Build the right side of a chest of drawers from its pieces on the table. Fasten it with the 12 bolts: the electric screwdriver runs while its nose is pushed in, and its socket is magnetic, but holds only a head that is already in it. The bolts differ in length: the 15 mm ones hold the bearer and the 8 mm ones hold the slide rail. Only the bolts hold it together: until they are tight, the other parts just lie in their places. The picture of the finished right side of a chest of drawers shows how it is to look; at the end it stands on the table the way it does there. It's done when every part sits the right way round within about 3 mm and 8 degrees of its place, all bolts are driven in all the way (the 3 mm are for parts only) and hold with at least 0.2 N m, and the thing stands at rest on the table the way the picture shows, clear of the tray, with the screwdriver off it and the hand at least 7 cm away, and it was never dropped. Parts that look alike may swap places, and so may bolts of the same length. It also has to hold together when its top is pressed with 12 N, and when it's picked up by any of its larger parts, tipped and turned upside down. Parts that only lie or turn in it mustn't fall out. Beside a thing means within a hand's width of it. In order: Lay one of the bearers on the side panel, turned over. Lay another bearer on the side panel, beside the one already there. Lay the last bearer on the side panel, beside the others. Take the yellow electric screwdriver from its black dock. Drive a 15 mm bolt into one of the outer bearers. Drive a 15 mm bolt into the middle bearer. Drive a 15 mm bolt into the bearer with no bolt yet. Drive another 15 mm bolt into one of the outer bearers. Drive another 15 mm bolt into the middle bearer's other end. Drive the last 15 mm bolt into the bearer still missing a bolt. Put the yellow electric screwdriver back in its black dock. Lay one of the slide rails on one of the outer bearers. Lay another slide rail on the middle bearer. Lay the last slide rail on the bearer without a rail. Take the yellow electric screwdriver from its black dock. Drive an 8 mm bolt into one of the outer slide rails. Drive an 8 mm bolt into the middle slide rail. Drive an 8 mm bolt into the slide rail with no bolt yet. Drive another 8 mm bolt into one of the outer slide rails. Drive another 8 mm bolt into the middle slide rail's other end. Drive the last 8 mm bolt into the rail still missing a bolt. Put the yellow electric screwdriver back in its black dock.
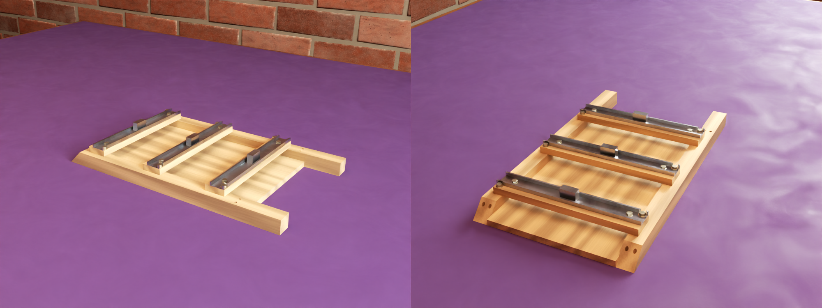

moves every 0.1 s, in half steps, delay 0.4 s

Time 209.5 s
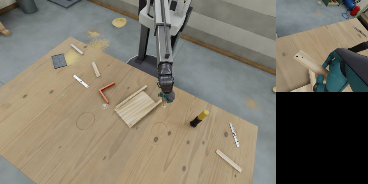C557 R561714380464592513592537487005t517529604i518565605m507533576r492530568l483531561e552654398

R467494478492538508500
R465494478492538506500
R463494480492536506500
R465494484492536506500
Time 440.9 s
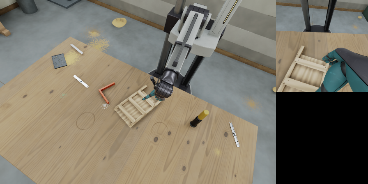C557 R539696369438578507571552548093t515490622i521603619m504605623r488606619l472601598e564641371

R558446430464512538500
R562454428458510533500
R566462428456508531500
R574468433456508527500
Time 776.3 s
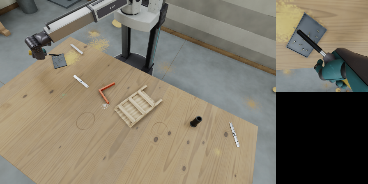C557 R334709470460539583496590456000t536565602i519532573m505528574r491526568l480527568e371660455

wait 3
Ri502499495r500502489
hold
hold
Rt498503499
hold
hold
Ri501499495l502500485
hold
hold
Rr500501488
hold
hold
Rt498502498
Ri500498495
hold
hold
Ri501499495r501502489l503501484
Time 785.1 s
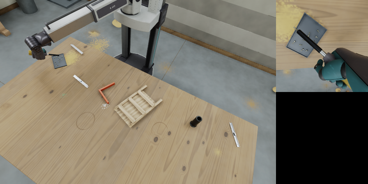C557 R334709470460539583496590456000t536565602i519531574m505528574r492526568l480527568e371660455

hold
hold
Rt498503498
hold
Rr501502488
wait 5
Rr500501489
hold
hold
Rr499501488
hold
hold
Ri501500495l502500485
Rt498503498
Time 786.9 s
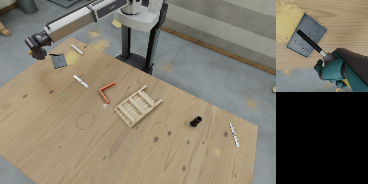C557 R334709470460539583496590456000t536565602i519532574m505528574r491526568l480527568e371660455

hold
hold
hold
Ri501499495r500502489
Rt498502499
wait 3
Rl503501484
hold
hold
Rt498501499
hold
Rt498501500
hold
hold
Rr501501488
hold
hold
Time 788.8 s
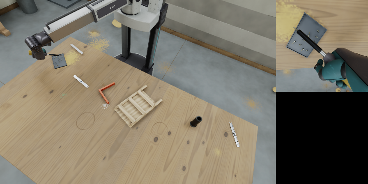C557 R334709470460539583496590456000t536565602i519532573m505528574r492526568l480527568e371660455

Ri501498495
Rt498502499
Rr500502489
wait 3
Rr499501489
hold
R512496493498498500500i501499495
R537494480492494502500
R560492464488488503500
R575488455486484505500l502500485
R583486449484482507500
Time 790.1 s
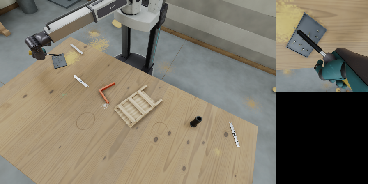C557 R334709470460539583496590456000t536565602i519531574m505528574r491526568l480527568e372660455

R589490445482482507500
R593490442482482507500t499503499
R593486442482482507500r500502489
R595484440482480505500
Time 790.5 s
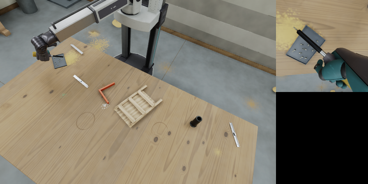C557 R347708462451543576497586449000t536565602i519531574m505528574r491526568l480527568e389657454

R593488440482480505500i501500495
R591492440482482505500
R591492440482482507500l503501484
R591492440482480507500
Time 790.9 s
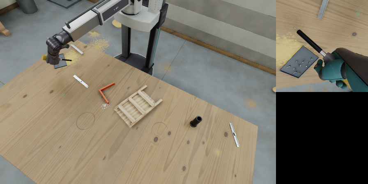C557 R366705450439549563500579439000t536565602i519531574m505528574r491526568l480527568e412654452

R591490442482480505500
R591488444482482505500t498502498r500502489
R589486445482482505500
R589488447482480505500i500499495
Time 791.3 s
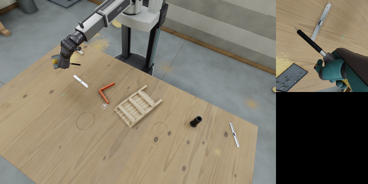C557 R385703436429552547505571430000t536566602i519532573m505528574r492526568l480527568e432653451

R589488447482480507500
R593490446482480507500
R597490444482480505500t498502500
R597490442482480505500
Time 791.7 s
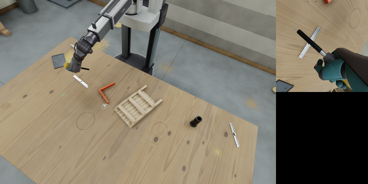C557 R404701424421553530512563423000t536566601i519532573m505528574r492526568l480527568e451652451

R591490440482480505500t498501500i501499495
R588492439482480505500
R589490441484482507500r500501488
R589488443484480507500
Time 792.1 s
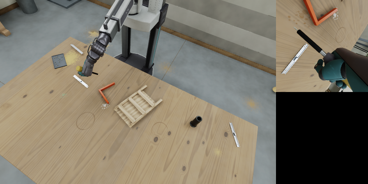C557 R425699412415551512520554418000t536566601i519532573m505528574r492526568l480527568e469653450

R591490444482480505500
R591492444482480505500
R591490442482480505500i501498495
R593490442482480507500
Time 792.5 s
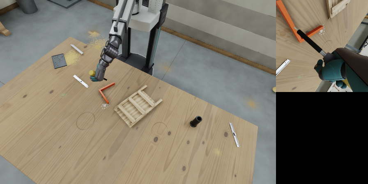C557 R444697398411546494529545415000t536565602i519532573m505528574r492526568l480527568e484654447

R591492442482480507500
R593494442484480507500
R591496440484480505500
R591496440482478505500
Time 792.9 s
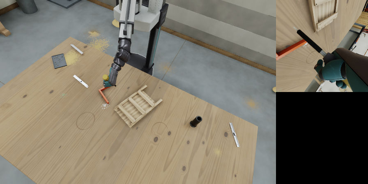C557 R464694386411540476539536415000t536565602i519531573m505528574r492526568l480527568e499657444

R587492441482478505500i502499495
R587488443482480507500
R587488445482480507500l502500485
R585490447484480507500
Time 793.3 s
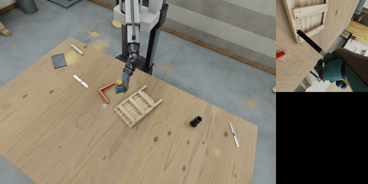C557 R484693373414531460548529417000t536565602i519531574m505528574r492526568l480527568e512662438

R579490447484480507500t498503499r500502489
R571494450486482505500
R556504459488484503500
R540514470490488503500
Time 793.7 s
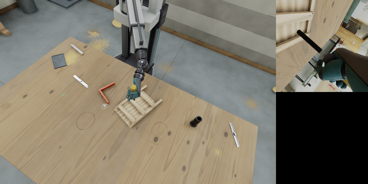C557 R503691361419520445559521422000t536565602i519531574m505528574r492526568l480527568e524666432

R523526481494492502500l503501485
R511528489i501500495
R502516496t499503498
hold
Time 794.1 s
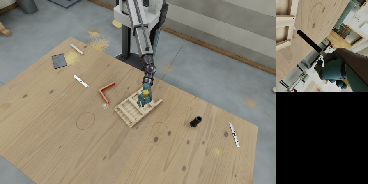C557 R518690351426511434567517427000t536565602i519531574m505528574r492526568l480527568e531671426

hold
hold
hold
hold
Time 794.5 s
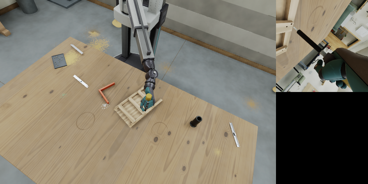C557 R520695349427509432568516429000t536565602i519532574m505528574r492526568l480527568e532675425

hold
Ri500499495
hold
hold
Rt498502499
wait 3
Rt498502499
hold
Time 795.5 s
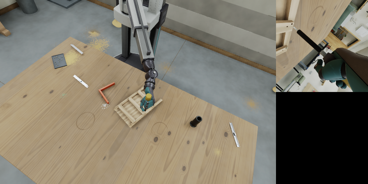C557 R520695349427509432568516429000t536566602i519532573m505528574r492526568l480527568e532675425

Rl502500485
hold
Ri501498496
hold
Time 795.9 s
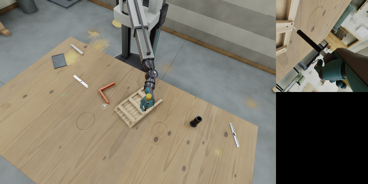C557 R520695349427509432568516429000t536566602i519532573m505528574r492526568l480527568e532675425

hold
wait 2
Rr499501489
hold
Ri502499495
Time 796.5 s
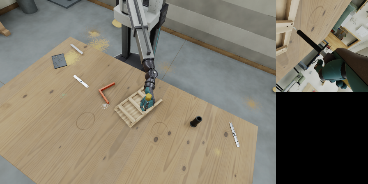C557 R520695349427509432568516429000t536565602i519531574m505528574r492526568l480527568e532675425

hold
Rl503501485
hold
hold
Rr500502490
Ri501500495
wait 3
Rr500501489
hold
hold
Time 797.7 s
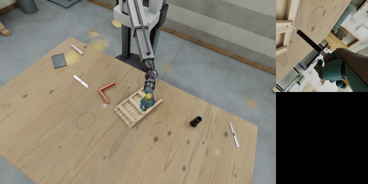C557 R520695349427509432568516429000t536565602i519532574m505528574r491526568l480527568e532675425

Ri500499495
hold
hold
hold
Ri501499495
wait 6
Rl502500485
Rt498502498
hold
hold
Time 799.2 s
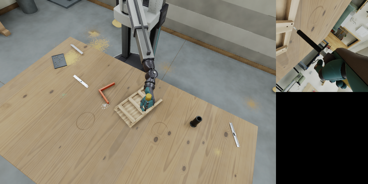C557 R520695349427509432568516429000t536565602i519532573m505528574r492526568l480527568e532675425

hold
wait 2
Rt498501500i502499495
Rl503501485
Rr501501490
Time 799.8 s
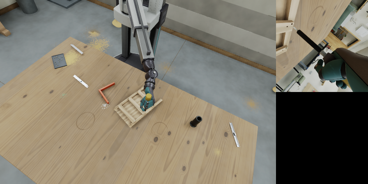C557 R520695349427509432568516429000t536566601i519532573m505528574r492526568l480527568e532675425

hold
Rt498502500
Ri501499495
hold
Rr500501490
hold
hold
Rt499502499
Rr499501490
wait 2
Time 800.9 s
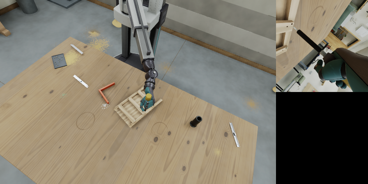C557 R520695349427509432568516429000t536565602i519531574m505528574r492526568l480527568e532675425

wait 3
Rl502500485
hold
Ri500499495
hold
Rt498503498
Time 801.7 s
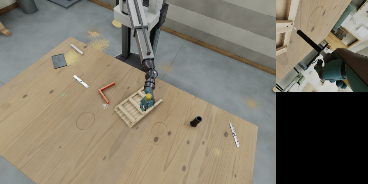C557 R520695349427509432568516429000t536565602i519531573m505528574r491526568l480527568e532675425

Rr500501490
hold
hold
Rl503501485
Rt498502499
hold
Ri501499496r501501490
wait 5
Rt498502500r500501489
Ri502499495
hold
hold
Rr499501490
hold
hold
hold
Rt498503498i501499495l502500485
hold
hold
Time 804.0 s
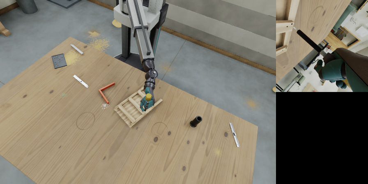C557 R520695349427509432568516429000t536565602i519531574m505528574r491526568l480527568e532675425

hold
hold
Rr500501490
hold
Rl503501485
Rt499502498
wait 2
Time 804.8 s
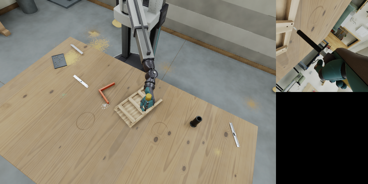C557 R520695349427509432568516429000t536565602i519531574m505528574r491526568l480527568e532675425

hold
Rr501502490
hold
Rt498502500i500499495
hold
hold
Rr500501489
hold
Rr499501489
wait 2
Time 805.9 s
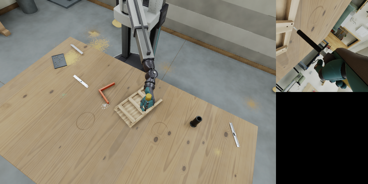C557 R520695349427509432568516429000t536565602i519531573m505528574r492526568l480527568e532675425

Ri501499495
hold
R498500500l502500485
R500502498
R502502500
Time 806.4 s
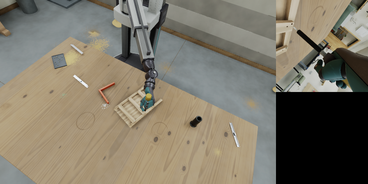C557 R520695349427509432568516429000t536565602i519531573m505528574r491526568l480527568e532675425

R504504500
R502504502
R500504500
Ri502499496
